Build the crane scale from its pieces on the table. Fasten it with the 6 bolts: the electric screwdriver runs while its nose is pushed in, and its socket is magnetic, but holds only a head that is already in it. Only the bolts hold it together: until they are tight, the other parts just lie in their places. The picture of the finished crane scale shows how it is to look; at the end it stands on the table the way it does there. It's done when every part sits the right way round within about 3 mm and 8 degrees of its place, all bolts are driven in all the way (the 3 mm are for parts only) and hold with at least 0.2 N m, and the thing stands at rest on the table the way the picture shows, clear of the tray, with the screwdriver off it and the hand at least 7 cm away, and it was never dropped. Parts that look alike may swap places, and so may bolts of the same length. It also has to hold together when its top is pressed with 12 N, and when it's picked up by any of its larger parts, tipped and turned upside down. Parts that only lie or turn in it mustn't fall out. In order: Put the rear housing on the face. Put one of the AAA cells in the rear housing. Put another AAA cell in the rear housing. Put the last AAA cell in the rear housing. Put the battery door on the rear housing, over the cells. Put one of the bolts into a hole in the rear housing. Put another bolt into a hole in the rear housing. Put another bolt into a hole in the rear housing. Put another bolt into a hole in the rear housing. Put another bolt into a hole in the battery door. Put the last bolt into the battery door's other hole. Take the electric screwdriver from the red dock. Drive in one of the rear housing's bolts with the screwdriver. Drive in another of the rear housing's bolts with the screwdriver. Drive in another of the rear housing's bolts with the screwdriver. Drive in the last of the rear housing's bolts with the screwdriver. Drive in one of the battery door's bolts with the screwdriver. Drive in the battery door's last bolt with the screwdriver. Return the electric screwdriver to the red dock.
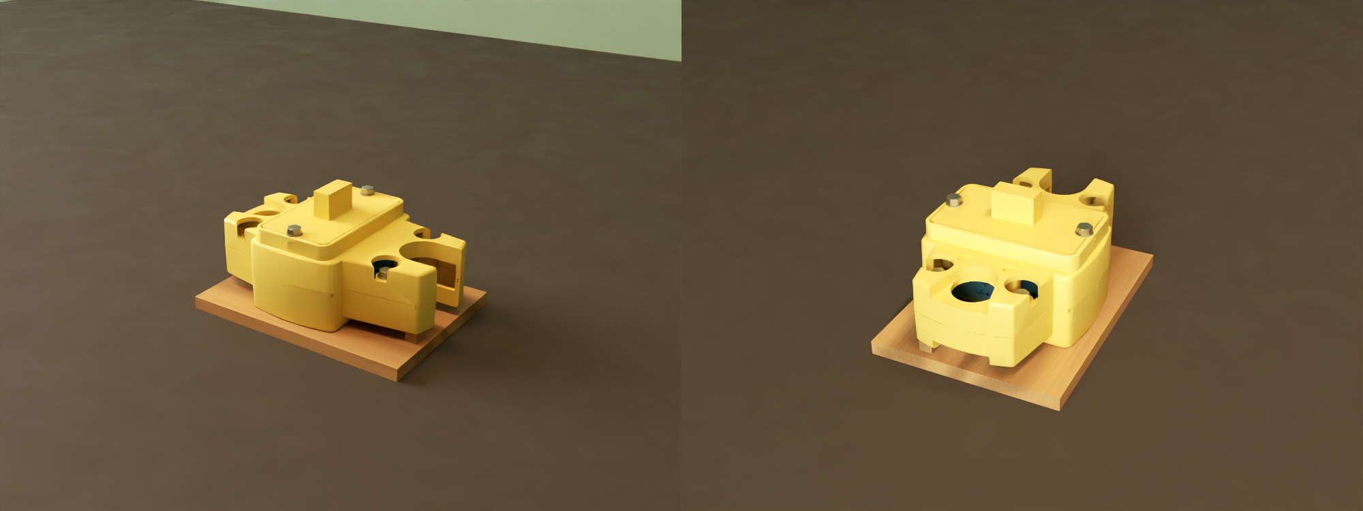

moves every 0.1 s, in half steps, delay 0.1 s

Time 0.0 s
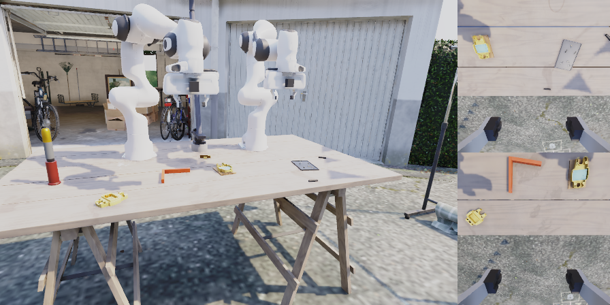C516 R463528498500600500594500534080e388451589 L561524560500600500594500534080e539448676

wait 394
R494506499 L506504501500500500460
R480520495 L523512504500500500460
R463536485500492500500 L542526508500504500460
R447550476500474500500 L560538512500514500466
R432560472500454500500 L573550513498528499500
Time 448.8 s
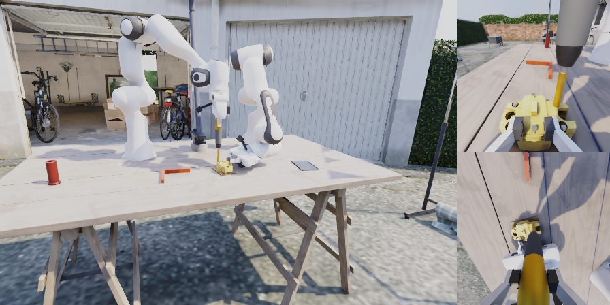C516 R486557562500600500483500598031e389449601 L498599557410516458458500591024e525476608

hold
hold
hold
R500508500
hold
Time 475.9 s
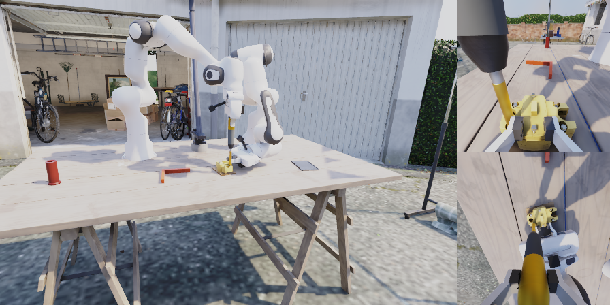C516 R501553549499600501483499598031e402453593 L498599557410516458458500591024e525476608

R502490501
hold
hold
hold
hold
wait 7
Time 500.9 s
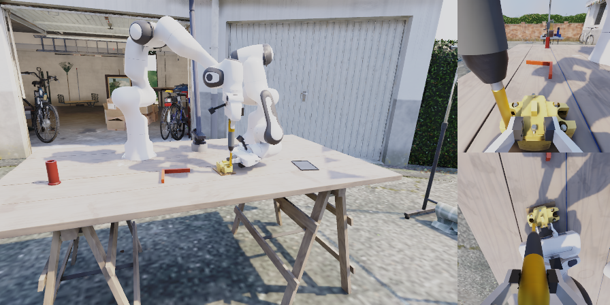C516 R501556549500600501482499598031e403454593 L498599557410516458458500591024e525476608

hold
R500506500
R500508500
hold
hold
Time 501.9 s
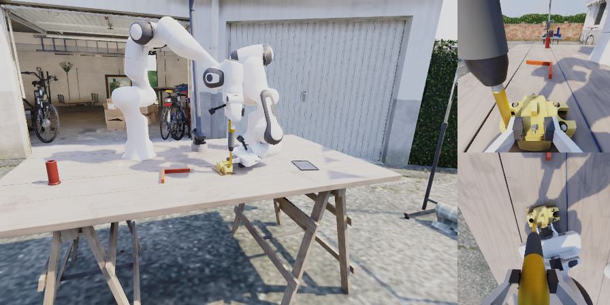C516 R501557549500600501483499598031e403454592 L498599557410516458458500591024e525476608

hold
R500508500
hold
hold
hold
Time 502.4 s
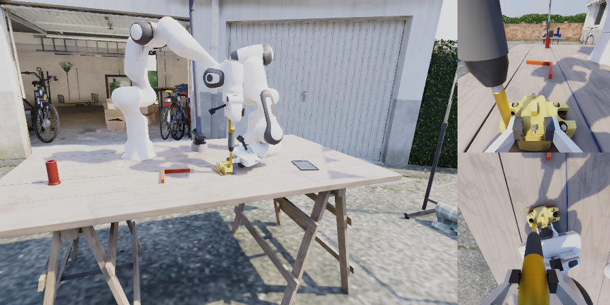C516 R501557549499600501483499598031e403454592 L498599557410516458458500591024e525476608

hold
hold
R498506499
hold
hold
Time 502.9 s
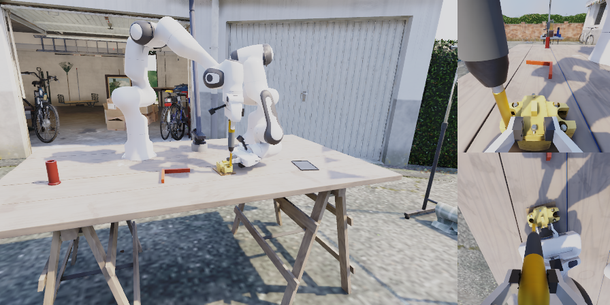C516 R501557549500600501482499598031e403454592 L498599557410516458458500591024e525476608

hold
hold
hold
hold
hold
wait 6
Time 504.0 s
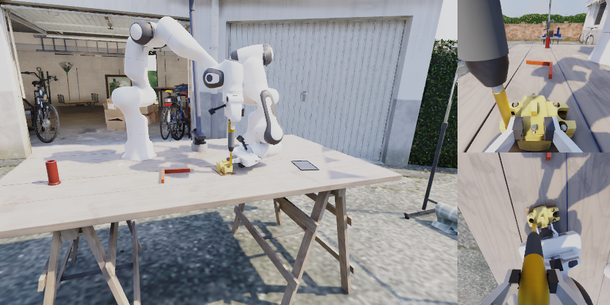C516 R501557549500600501482499598031e403454592 L498599557410516458458500591024e525476608

hold
hold
hold
hold
hold
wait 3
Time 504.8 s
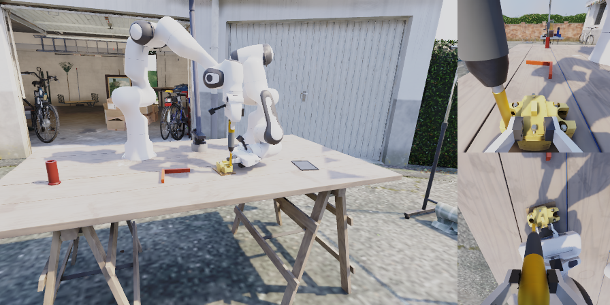C516 R501557549500600501482499598031e403454592 L498599557410516458458500591024e525476608

hold
hold
hold
hold
hold
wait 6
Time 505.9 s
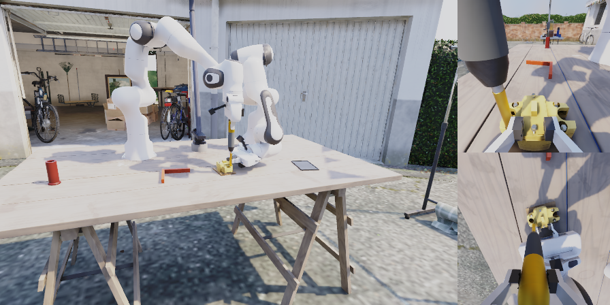C516 R501557549500600501483499598031e403454592 L498599557410516458458500591024e525476608

hold
hold
hold
hold
hold
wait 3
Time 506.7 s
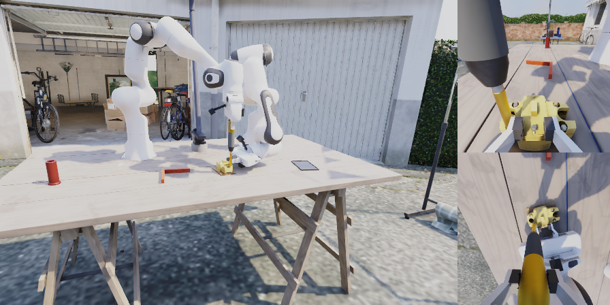C516 R501557549500600501483499598031e403454592 L498599557410516458458500591024e525476608

hold
hold
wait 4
R500502500
R497484501
R496464500
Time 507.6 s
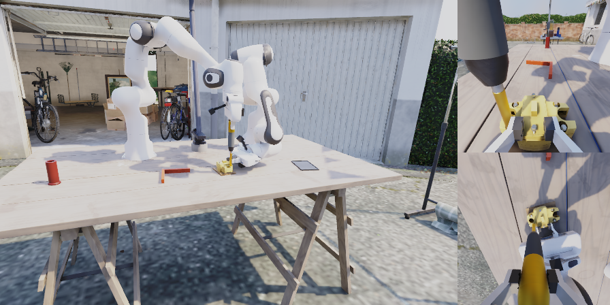C516 R501556549500600501483499598031e402454593 L498599557410516458458500591024e525476608

R493440497
R486434492
R472458483
R461494480
R472518485
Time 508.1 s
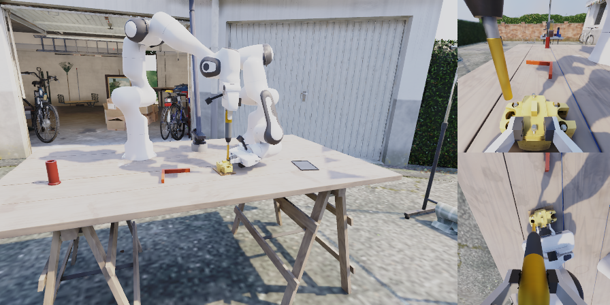C516 R495546546499600501482499598031e396451595 L498599557410516458458500591024e525476608

R490520493
R500514500
hold
hold
R500498500
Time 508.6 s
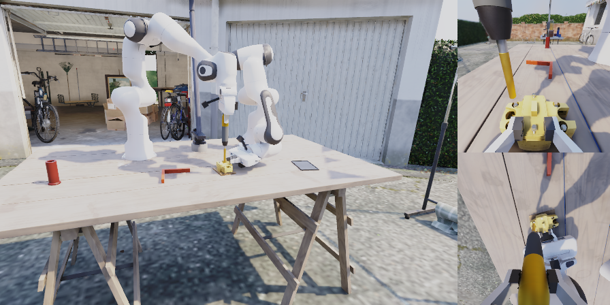C516 R494549545499600501483499598031e396451595 L498599557410516458458500591024e525476608

hold
hold
hold
hold
hold
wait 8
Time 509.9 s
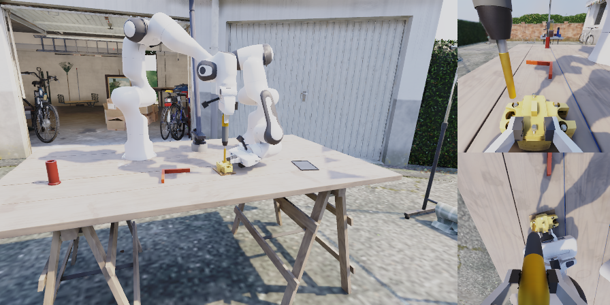C516 R494550545499600501483499598031e396451595 L498599557410516458458500591024e525476608

hold
hold
hold
hold
hold
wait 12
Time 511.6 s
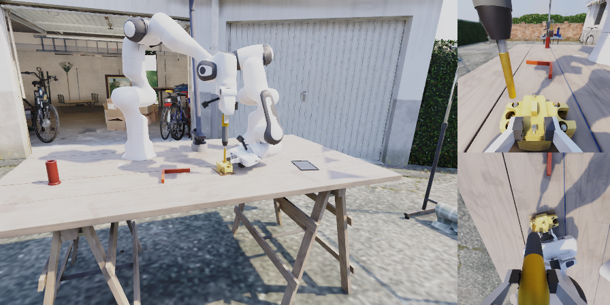C516 R494550545499600501483499598031e396451595 L498599557410516458458500591024e525476608

hold
hold
hold
hold
hold
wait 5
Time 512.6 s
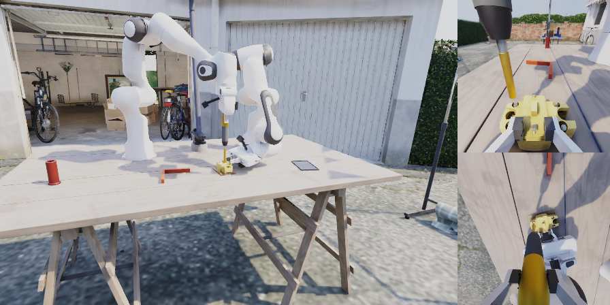C516 R494550545499600501483499598031e396451595 L498599557410516458458500591024e525476608

hold
hold
hold
hold
hold
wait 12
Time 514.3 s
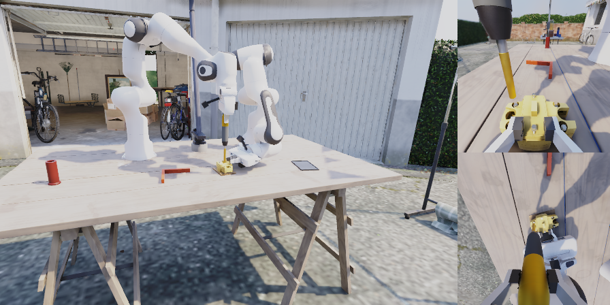C516 R494550545499600501483499598031e396451595 L498599557410516458458500591024e525476608

hold
hold
hold
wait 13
R500502500
R499508502
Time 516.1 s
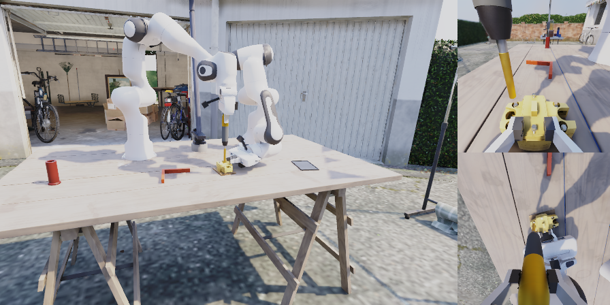C516 R494550545499600500483499598031e396451595 L498599557410516458458500591024e525476608

R499514502
R497516501
R497514501
R500510500
R500508500
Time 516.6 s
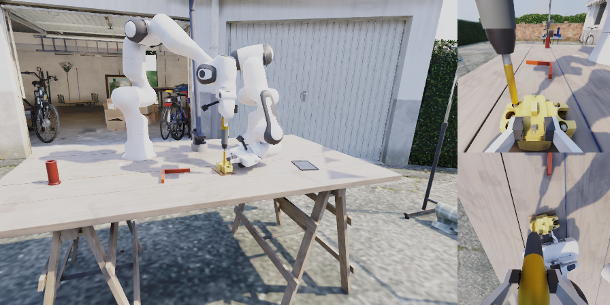C516 R493554546499600500483499598031e397452594 L498599557410516458458500591024e525476608

R500506500
hold
R498500499
hold
hold
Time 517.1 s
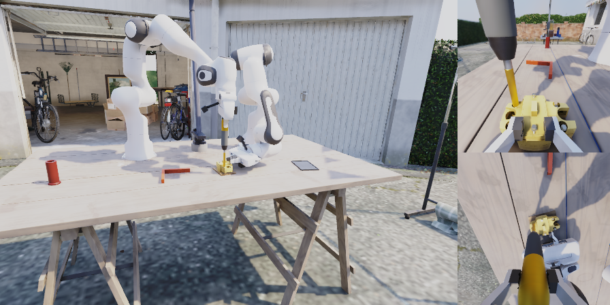C516 R493555546499600500483499598031e397452594 L498599557410516458458500591024e525476608

hold
R498498499
hold
hold
hold
hold
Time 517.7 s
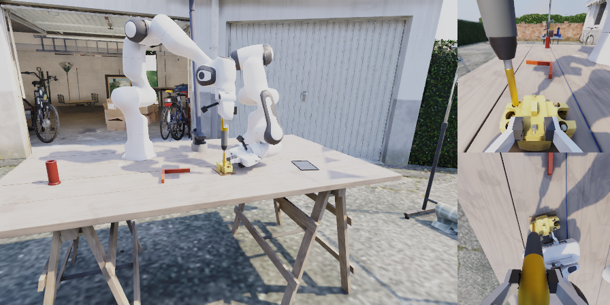C516 R493555545500600500483499598031e397452594 L498599557410516458458500591024e525476608

hold
hold
hold
hold
hold
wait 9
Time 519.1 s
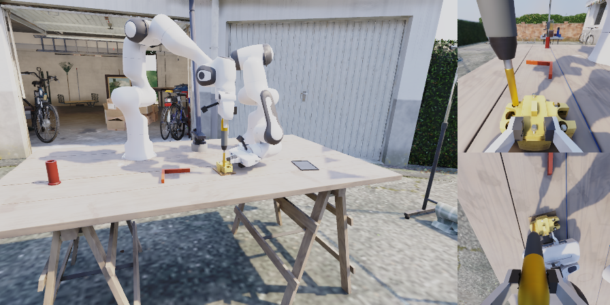C516 R493555545500600500483499598031e397452594 L498599557410516458458500591024e525476608

hold
hold
hold
hold
hold
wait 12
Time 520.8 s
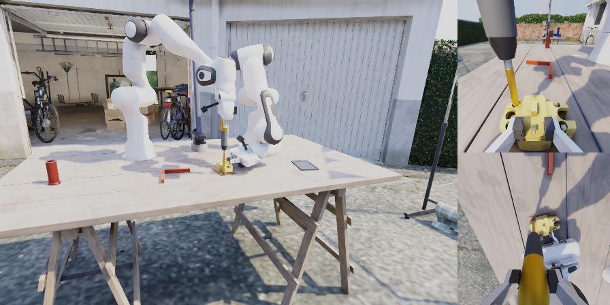C516 R493555545500600501483499598031e397452594 L498599557410516458458500591024e525476608

hold
hold
hold
hold
hold
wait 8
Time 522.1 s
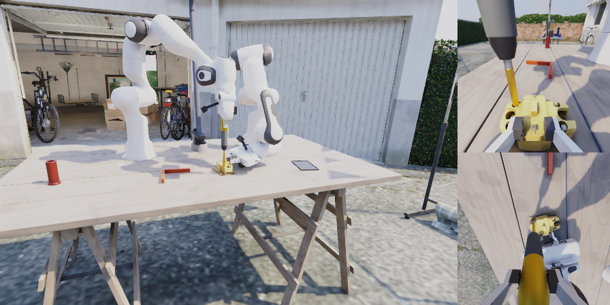C516 R493555545500600500483499598031e397452594 L498599557410516458458500591024e525476608

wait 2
R503500499
hold
R500502500
hold
R500502500
R500502500
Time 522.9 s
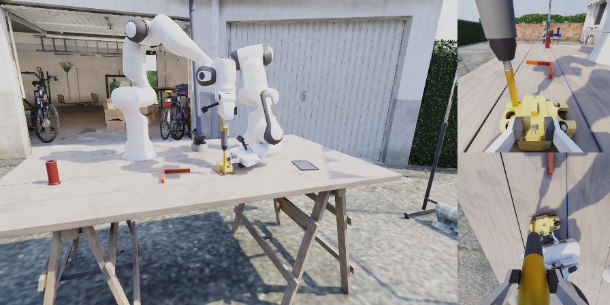C516 R493555545499600501483499598031e398452594 L498599557410516458458500591024e525476608

hold
hold
hold
hold
hold
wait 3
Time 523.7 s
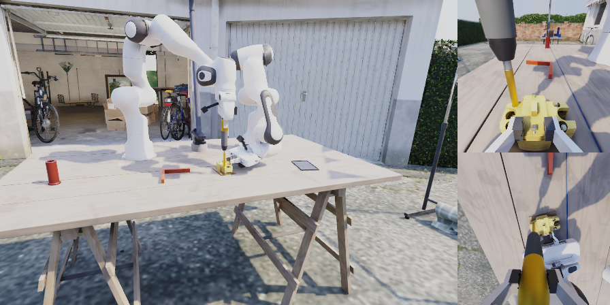C516 R493555545500600501483499598031e398452594 L498599557410516458458500591024e525476608

hold
hold
hold
hold
hold
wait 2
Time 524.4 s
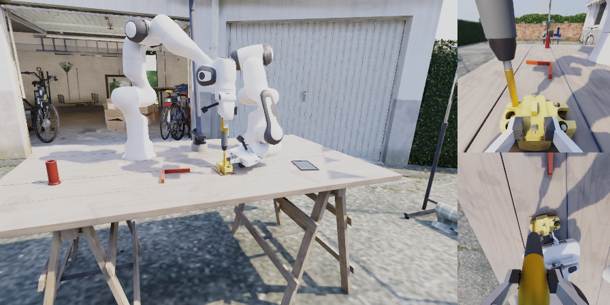C516 R493555545500600501483499598031e398452594 L498599557410516458458500591024e525476608

hold
hold
hold
hold
hold
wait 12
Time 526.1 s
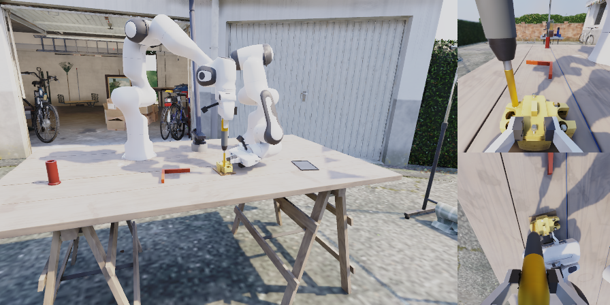C516 R493555545500600501483499598031e398452594 L498599557410516458458500591024e525476608

R500504500
R500506500
hold
R500508500
R498508499
R498508499
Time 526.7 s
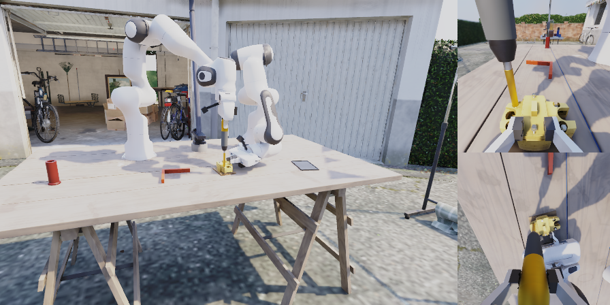C516 R493556545499600501483499598031e398452594 L498599557410516458458500591024e525476608

R500508500
hold
hold
hold
R500508500
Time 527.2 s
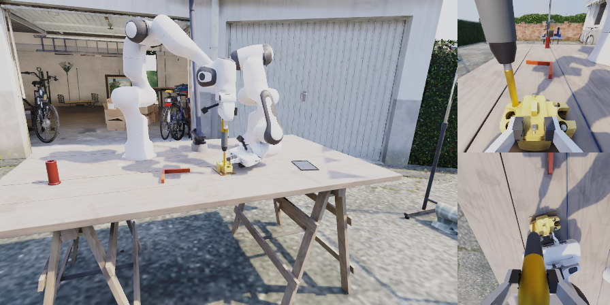C516 R493556545499600501483499598031e398452594 L498599557410516458458500591024e525476608

hold
hold
R497508501
hold
hold
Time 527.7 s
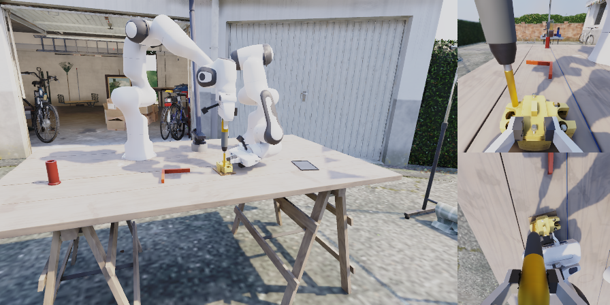C516 R493556545500600501482499598031e398452594 L498599557410516458458500591024e525476608

hold
hold
hold
R498508499
hold
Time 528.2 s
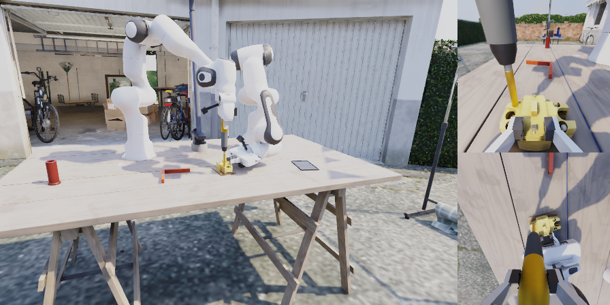C516 R493556545500600501482499598031e398452594 L498599557410516458458500591024e525476608

R499508497
hold
R498508499
hold
hold
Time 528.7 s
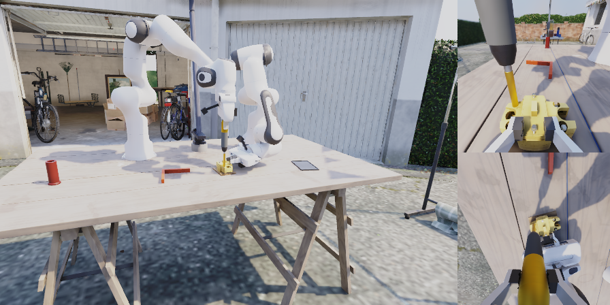C516 R493556545500600501483499598031e398452593 L498599557410516458458500591024e525476608

hold
R500508500
hold
hold
hold
